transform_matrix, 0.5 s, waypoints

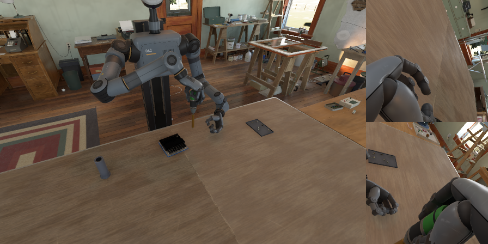R 494 54 276, 0 2 -100, 66 75 2, 26, tips 17 18 124, 25 60 125, 6 62 124, -14 43 56. L 502 139 85, 18 -98 8, -86 -12 50, 5, tips 17 -31 107, 25 -61 109, 6 -44 75, -13 -40 67. Base. Camera 1181 -289 722, -74 30 -60, 38 92 -2
right matrix: -0.754 0.657 0.001 0.494 0.657 0.753 0.021 0.054 0.012 0.016 -1.000 0.276; gripper: 0.026; thumb: 0.017 0.018 0.124; index: 0.025 0.060 0.125; middle: 0.006 0.062 0.124; ring: -0.014 0.043 0.056
left matrix: 0.487 -0.855 0.177 0.502 0.154 -0.116 -0.981 0.139 0.860 0.505 0.075 0.085; gripper: 0.005; thumb: 0.017 -0.031 0.107; index: 0.025 -0.061 0.109; middle: 0.006 -0.044 0.075; ring: -0.013 -0.040 0.067
base: 0.000 0.000 0.000

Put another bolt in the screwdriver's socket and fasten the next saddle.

right matrix: -0.924 0.383 -0.007 0.455 0.382 0.924 0.022 -0.005 0.015 0.018 -1.000 0.237; gripper: 0.011; thumb: 0.019 0.047 0.116; index: 0.025 0.049 0.121; middle: 0.006 0.044 0.115; ring: -0.013 0.042 0.056
left matrix: 0.521 -0.851 0.067 0.510 -0.176 -0.184 -0.967 0.211 0.835 0.492 -0.245 0.074; thumb: 0.018 -0.031 0.107; middle: 0.006 -0.044 0.074
